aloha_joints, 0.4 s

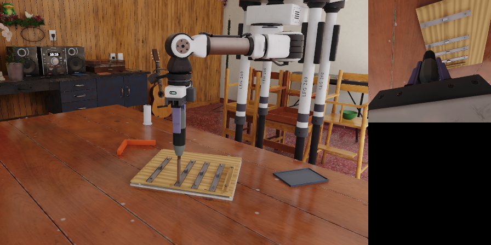R joints -40 93 91 74 -92 -90 33, 854 35 196, -1 1 -100, -92 -39 0, 34. Torso joints 683. Base. Camera 1497 557 439, -76 -60 -27, -62 78 2
[-0.701, 1.617, 1.587, 1.298, -1.612, -1.579, 0.573, 0.31, 0.683, 0.000, 0.000, 0.000]

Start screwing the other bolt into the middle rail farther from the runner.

[-0.699, 1.610, 1.589, 1.296, -1.606, -1.574, 0.574, 0.00, 0.683, 0.000, 0.000, 0.000]
